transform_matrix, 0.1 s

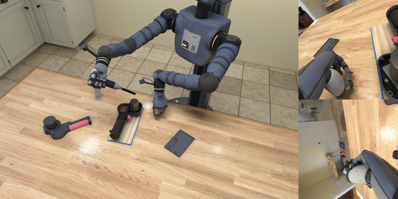R 797 23 367, 42 86 29, 66 -7 -75, 0, tips 35 65 102, 20 39 68, 5 37 69, -9 32 67, -21 29 65. L 514 102 21, 18 -6 -98, -51 -86 -4, 0, tips 17 -38 106, 19 -50 108, 6 -44 67, -10 -42 59, -21 -41 54. Base. Camera 1151 725 1016, -49 -52 -70, -73 69 0
right matrix: 0.628 0.655 0.420 0.797 -0.507 -0.065 0.859 0.023 0.591 -0.753 0.291 0.367; gripper: 0.000; thumb: 0.035 0.065 0.102; index: 0.020 0.039 0.068; middle: 0.005 0.037 0.069; ring: -0.009 0.032 0.067; little: -0.021 0.029 0.065
left matrix: 0.839 -0.512 0.184 0.514 -0.510 -0.858 -0.062 0.102 0.189 -0.042 -0.981 0.021; gripper: 0.000; thumb: 0.017 -0.038 0.106; index: 0.019 -0.050 0.108; middle: 0.006 -0.044 0.067; ring: -0.010 -0.042 0.059; little: -0.021 -0.041 0.054
base: 0.000 0.000 0.000

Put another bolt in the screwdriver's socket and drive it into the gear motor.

right matrix: 0.632 0.650 0.422 0.797 -0.506 -0.067 0.860 0.024 0.587 -0.757 0.286 0.368; thumb: 0.034 0.072 0.098; index: 0.020 0.045 0.054; middle: 0.005 0.044 0.053; ring: -0.010 0.039 0.047; little: -0.022 0.040 0.050
left matrix: 0.836 -0.515 0.187 0.514 -0.512 -0.856 -0.072 0.102 0.197 -0.036 -0.980 0.023; thumb: 0.019 -0.050 0.100; index: 0.022 -0.040 0.101; middle: 0.006 -0.044 0.066; little: -0.021 -0.040 0.054
